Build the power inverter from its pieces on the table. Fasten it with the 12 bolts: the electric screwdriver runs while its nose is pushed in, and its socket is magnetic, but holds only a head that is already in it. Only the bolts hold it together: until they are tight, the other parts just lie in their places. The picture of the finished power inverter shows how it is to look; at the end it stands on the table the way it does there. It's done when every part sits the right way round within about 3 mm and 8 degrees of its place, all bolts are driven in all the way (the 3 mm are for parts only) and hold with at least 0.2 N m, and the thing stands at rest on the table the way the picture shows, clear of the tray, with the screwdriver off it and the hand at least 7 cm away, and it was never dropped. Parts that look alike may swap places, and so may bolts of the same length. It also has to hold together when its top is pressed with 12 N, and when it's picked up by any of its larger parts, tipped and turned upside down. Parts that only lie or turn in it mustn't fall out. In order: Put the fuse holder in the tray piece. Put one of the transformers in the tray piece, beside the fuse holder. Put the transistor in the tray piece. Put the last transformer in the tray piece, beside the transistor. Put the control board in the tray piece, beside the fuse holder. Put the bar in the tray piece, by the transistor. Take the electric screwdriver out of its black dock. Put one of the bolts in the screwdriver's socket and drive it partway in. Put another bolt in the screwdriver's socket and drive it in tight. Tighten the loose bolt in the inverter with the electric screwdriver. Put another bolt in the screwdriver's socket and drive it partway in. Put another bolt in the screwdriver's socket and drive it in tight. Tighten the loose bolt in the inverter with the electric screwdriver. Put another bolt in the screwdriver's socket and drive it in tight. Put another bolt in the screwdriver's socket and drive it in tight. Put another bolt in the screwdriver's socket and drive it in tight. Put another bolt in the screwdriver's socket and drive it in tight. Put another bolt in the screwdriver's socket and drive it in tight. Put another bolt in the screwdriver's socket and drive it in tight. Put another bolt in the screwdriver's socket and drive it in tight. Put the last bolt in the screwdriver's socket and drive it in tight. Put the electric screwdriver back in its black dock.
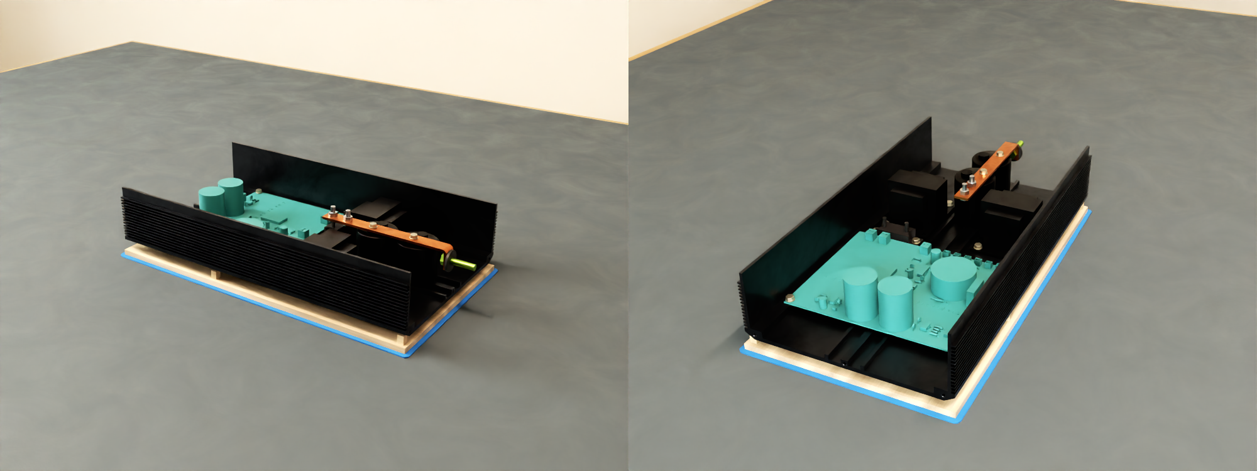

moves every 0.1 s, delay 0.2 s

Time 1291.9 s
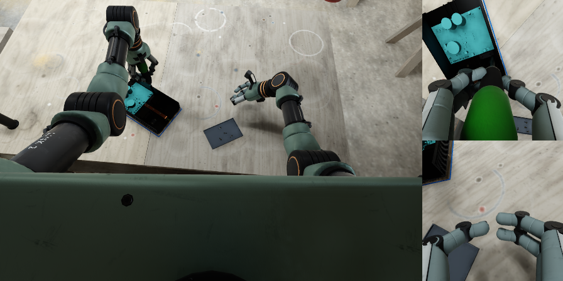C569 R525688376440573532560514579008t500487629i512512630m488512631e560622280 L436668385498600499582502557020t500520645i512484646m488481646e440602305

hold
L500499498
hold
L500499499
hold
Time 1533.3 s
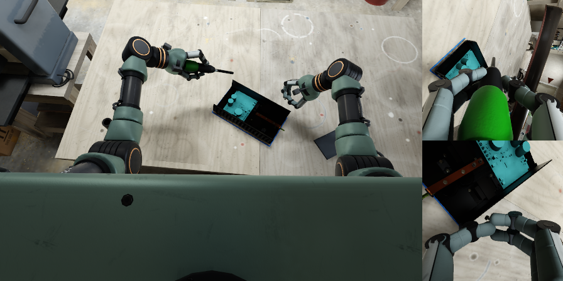C569 R570678372459588525474463589000t500495628i512505630m488504630e582619279 L492652381577557529551418524020t500519644i512484646m488480646e445620284

R457497525487528517500t500503499
R458498524486527517500t500503498i500497499m500497498
R457499524485527517500t500504498
R460501522486524515500i500496498m500496497
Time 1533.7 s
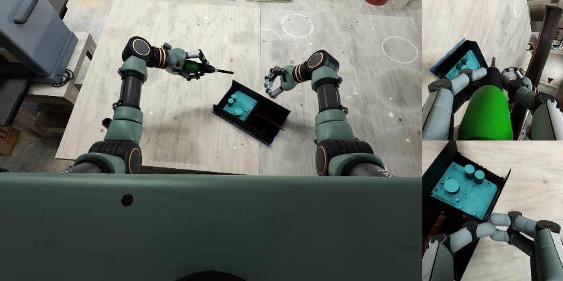C569 R551677383449581528522481596000t500495628i512504630m488504630e572615289 L492652381577557529551418524020t500519644i512484646m488480646e445620284

R463502520487522514500t500504497m500496498
R473503515490516511500
R485502508494509506500t500505497m500496498
R493500503498505503500i500496498
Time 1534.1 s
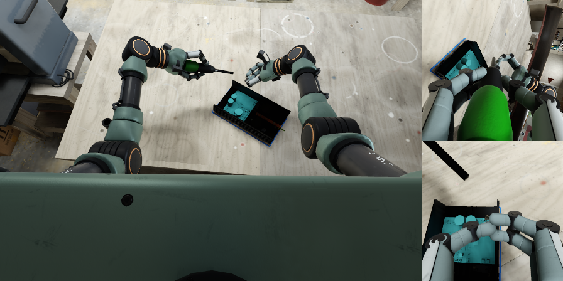C569 R535679392441575530555509583000t500496628i512504630m488503630e565607300 L492652381577557529551418525020t500519644i512484646m488480646e446620284

R498499499
R500499497500500500500
Rt500504497
hold
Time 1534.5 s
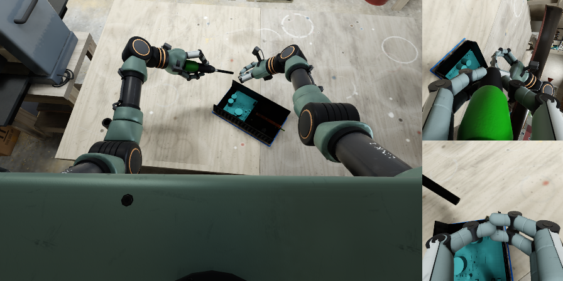C569 R532680394440574531560515579000t500496629i512504630m488503630e564605302 L492652381577557529551418524020t500519644i512484646m488480646e445620284

hold
Lm500529486
hold
hold
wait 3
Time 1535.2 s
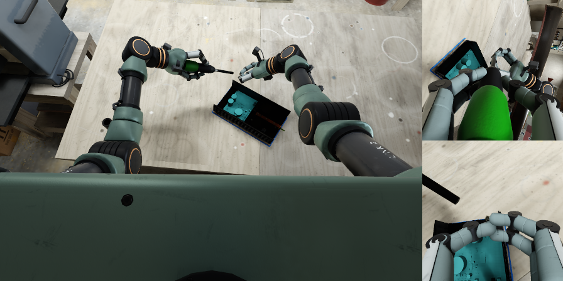C569 R532680394440574531559515579000t500496629i512504630m488503630e564605302 L492652381577557529551418524020t500519644i512484646m488480646e445620284

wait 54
R499497497 L500498499501500500500
R497496496499501501500 L500498498503502500500
R493494494499501502500 L500498498505503501500
R489491493498501503500 L500498498507505503500
R487489492498502503500 L500497498510507504500
R488490494498502502500 L500497498513508504500
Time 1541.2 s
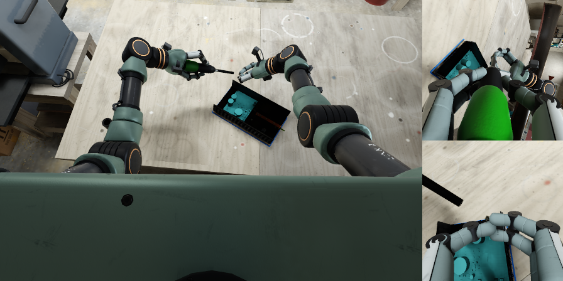C569 R530678393439573531560517578000t500496629i512504630m488503630e563608299 L492652381577556529553417518020t500519644i512484646m488480646e445620283

R491493495 L500498497514509505500
R495495497500500501500 L500498497512508504500
R498498497 L501498498509506503500
R500498498 L500499499506504502500
